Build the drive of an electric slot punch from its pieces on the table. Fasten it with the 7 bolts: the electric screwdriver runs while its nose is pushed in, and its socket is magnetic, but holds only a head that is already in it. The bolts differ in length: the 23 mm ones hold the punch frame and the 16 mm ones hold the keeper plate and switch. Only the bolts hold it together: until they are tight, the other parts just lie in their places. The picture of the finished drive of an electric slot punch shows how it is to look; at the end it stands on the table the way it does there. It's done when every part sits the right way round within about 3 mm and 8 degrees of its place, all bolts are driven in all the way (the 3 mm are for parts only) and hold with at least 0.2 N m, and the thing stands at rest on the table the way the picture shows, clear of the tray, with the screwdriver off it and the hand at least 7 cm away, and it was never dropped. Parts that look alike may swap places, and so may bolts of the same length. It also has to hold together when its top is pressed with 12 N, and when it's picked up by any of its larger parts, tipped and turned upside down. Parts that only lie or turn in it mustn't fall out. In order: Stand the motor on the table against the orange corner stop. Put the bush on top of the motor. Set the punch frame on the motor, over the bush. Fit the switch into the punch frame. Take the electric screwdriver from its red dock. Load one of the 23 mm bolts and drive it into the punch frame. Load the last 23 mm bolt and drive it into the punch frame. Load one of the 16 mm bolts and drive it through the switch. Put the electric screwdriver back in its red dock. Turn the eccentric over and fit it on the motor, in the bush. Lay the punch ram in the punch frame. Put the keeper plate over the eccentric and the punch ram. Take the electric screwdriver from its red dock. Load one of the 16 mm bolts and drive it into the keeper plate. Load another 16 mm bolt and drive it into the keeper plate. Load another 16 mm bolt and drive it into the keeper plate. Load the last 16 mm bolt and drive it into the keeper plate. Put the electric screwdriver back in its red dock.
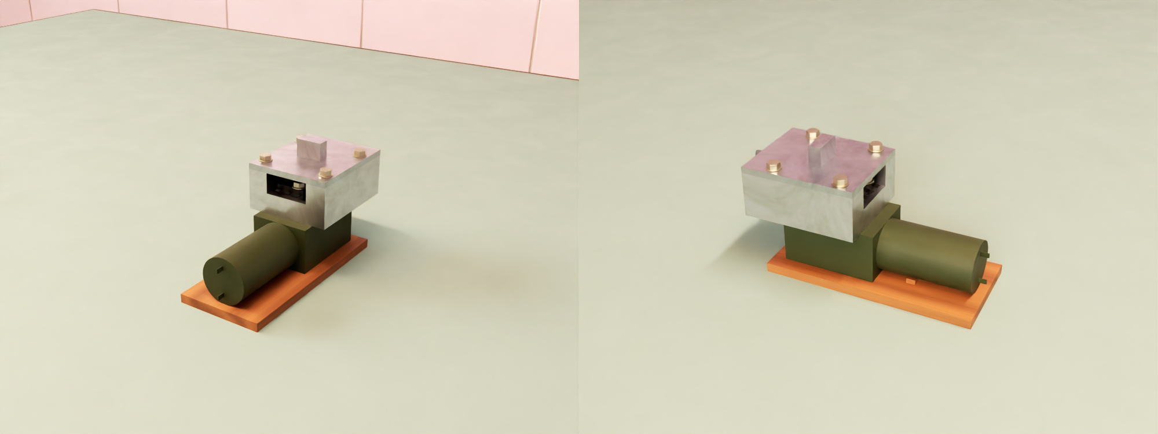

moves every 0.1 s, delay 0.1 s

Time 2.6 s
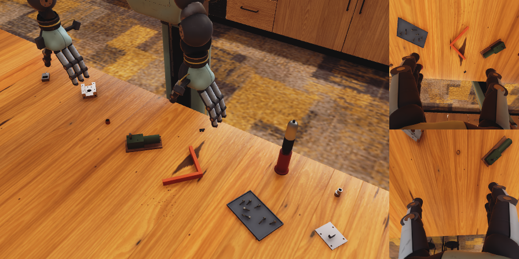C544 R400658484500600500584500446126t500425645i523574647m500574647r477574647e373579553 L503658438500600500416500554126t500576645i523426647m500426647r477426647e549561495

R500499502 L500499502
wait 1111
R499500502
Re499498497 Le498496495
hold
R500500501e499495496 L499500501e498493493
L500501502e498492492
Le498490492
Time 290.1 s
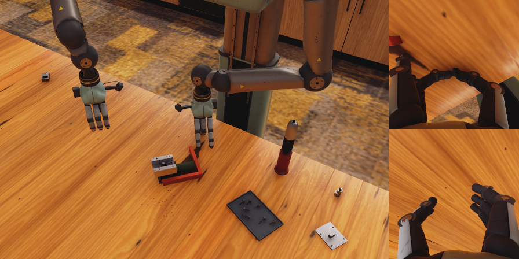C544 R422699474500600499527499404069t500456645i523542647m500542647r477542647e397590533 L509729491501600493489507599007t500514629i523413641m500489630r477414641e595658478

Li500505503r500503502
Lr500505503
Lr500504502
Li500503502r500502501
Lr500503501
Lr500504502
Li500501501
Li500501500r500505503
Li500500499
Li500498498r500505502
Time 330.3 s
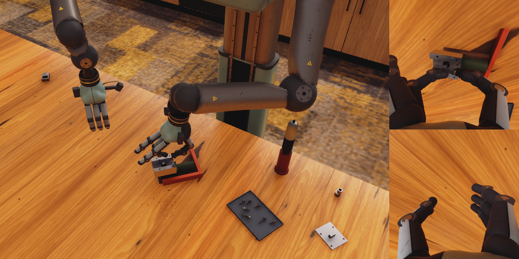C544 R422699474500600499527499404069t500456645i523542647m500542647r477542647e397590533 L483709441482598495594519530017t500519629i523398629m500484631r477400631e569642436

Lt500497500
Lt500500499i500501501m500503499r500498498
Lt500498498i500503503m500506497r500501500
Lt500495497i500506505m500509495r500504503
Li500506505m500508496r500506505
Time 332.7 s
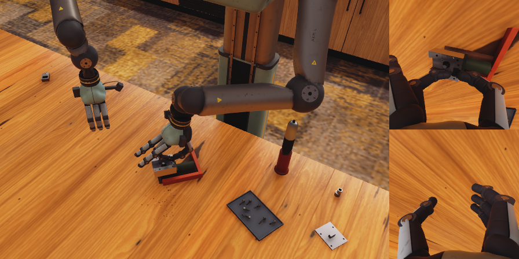C544 R422699474500600499527499404069t500456645i523542647m500542647r477542647e397590533 L483712439479597492592523533011t500515629i523397629m500486630r477397629e573641434

hold
hold
hold
Lt500500501
hold
Lt500499501
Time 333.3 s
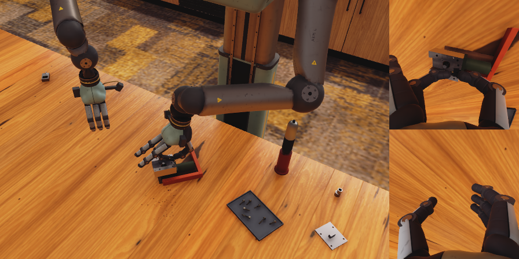C544 R422699474500600499527499404069t500456645i523542647m500542647r477542647e397590533 L483712439479597492592523533012t500516629i523397629m500486630r477397629e573641434

hold
hold
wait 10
Lt500500499
hold
hold
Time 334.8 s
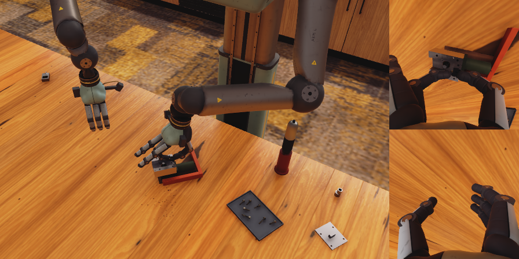C544 R422699474500600499527499404069t500456645i523542647m500542647r477542647e397590533 L483712439479597492592523533011t500515629i523397629m500486630r477397629e573641434

hold
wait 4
Lt500500501
hold
hold
hold
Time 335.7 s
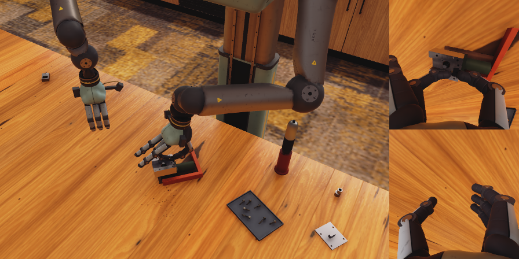C544 R422699474500600499527499404069t500456645i523542647m500542647r477542647e397590533 L483712439479597492592523533011t500515629i523397629m500486630r477397629e573641434

hold
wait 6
Lt500500499
hold
hold
hold
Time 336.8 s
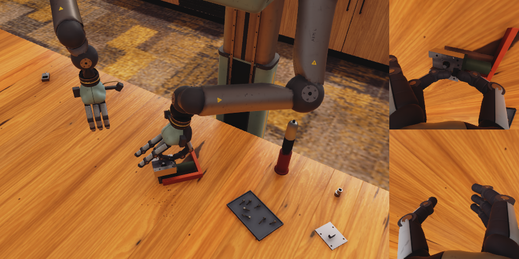C544 R422699474500600499527499404069t500456645i523542647m500542647r477542647e397590533 L483712439479597492592523533011t500515629i523397629m500486630r477397629e573641434

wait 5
Lt500500501
hold
hold
hold
hold
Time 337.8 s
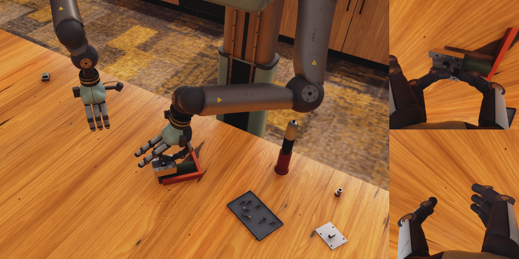C544 R422699474500600499527499404069t500456645i523542647m500542647r477542647e397590533 L483712439479597492592523533011t500515629i523397629m500486630r477397629e573641434

hold
hold
hold
hold
Lt500499499
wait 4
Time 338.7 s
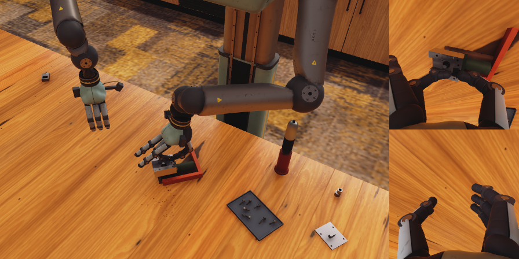C544 R422699474500600499527499404069t500456645i523542647m500542647r477542647e397590533 L483712439479597492592523533011t500515629i523397629m500486630r477397629e573641434

hold
hold
hold
hold
Lt500501500
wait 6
Lt500499500
L502500501500501501500
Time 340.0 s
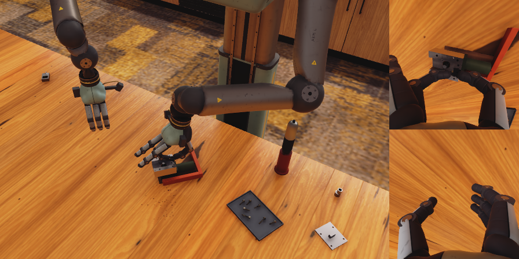C544 R422699474500600499527499404069t500456645i523542647m500542647r477542647e397590533 L483712439479597492592523533012t500516629i523397629m500486630r477397629e573641434

L502500500501503502500
L502501500502504502500
L501503500
L501504500501501501500
L501504500
